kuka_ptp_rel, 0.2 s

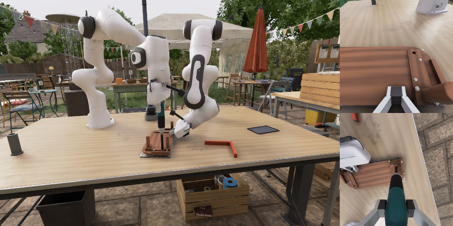R joints 31 23 7 105 -3 52 -28, 574 24 215, 0 1 -100, 92 -40 0, 31. L joints 11 28 9 142 88 54 13, 395 94 34, -21 -83 -52, -97 24 -1, 0. Camera 1301 -38 380, -96 13 -25, 14 99 -3

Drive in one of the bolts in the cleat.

R: PTP_REL {A1 0.00, A2 -0.12, A3 0.02, A4 -0.14, A5 0.01, A6 0.26, A7 0.01}
R: GRIP(21.6)
L: GRIP(0.1)
